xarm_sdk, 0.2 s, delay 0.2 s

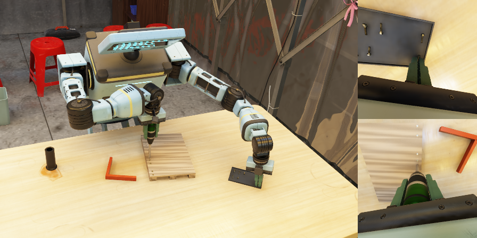R 362 16 158, 1 0 -100, 0 -100 0, 38. L 665 412 16, 9 8 -99, 70 70 12, 3. Base. Camera 1657 -544 1150, -74 40 -54, 42 90 9
right.set_servo_cartesian([361.5, 15.5, 158.1, 180.0, -0.4, -0.1])
right.set_gripper_position(291)
left.set_servo_cartesian([665.3, 411.8, 16.2, 173.2, 0.2, 134.8])
left.set_gripper_position(21)
base.move(0.0, 0.0, 0.0)

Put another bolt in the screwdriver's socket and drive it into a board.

right.set_servo_cartesian([361.6, 15.5, 154.1, 180.1, -0.2, -0.1])
right.set_gripper_position(2)
left.set_servo_cartesian([663.9, 410.7, 15.2, 174.3, -0.1, 134.8])
left.set_gripper_position(48)
